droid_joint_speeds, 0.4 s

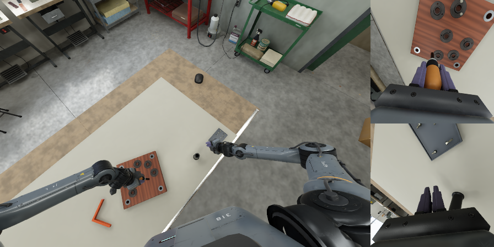R joints 17 54 -82 93 3 -22 -10, 344 -241 104, 45 29 -84, -87 -5 -49, 9. L joints 71 55 -122 119 -49 -22 66, 255 246 229, -10 -10 -99, 97 20 -12, 31. Torso joints 677. Base. Camera 213 -17 1024, 35 -11 -93, -30 -95 0

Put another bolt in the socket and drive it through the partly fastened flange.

[-0.04, -0.06, 0.52, -0.35, -0.85, -0.01, 1.65, 0.90, -0.06, 0.58, -0.07, -0.16, 0.22, 0.28, -0.75, 1.00, 0.000, 0.000, 0.000, 0.000]
